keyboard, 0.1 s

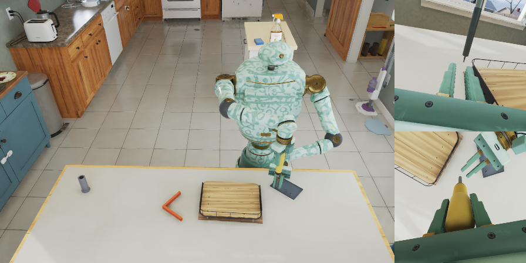R 344 1003 1081, 0 100 0, 75 0 66, 34. L 356 1191 1107, -33 9 -94, -94 1 33, 16. Base. Camera 1305, -2 60 80, 100 4 0

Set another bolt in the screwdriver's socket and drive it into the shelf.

R> a18 r2 w3 x34 L> d5 f7 w13 i6 e1 l5 z3
